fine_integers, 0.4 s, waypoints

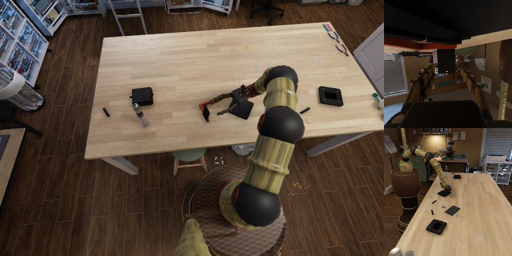R 556 -9 89, -32 94 -14, -95 -32 0, 73. Base. Camera 40 183 958, 41 -4 -91, -9 -100 0
55587,-943,8898,-15582,11246,13630,7290,0,0,0

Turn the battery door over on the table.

54583,3683,8540,-15583,11244,13627,7288,-1,-2,-1
